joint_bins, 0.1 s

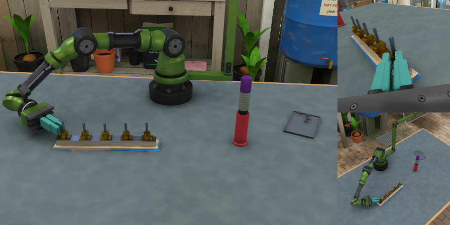R joints 60 76 -8 55 6 147 -21, 354 -313 50, 47 87 -15, 88 -47 2, 8. Camera 1293 145 668, -86 -10 -50, -11 99 -1

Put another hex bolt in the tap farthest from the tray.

128 128 128 128 128 128 128 63
